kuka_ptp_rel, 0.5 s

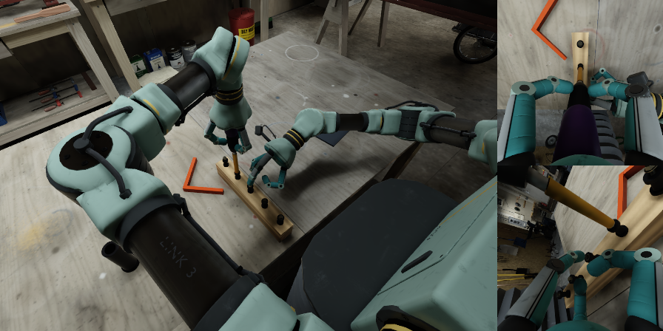R joints 47 35 -64 98 -84 51 -73, 465 23 102, -1 93 -37, 0 -37 -93, 10, tips 0 0 147, 17 10 109, -16 10 108. L joints 96 15 -90 87 -124 112 -24, 529 31 208, 5 1 -100, 50 -87 2, 28, tips 0 21 132, 21 -7 134, -18 -12 134. Torso joints 332. Base. Camera 151 245 661, 51 -35 -78, -61 -79 -5

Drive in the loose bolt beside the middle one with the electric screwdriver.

R: GRIP(9.8)
L: PTP_REL {A1 -1.07, A2 -0.23, A3 -0.01, A4 -2.02, A5 1.37, A6 -0.06, A7 -1.70}
L: GRIP(27.0)
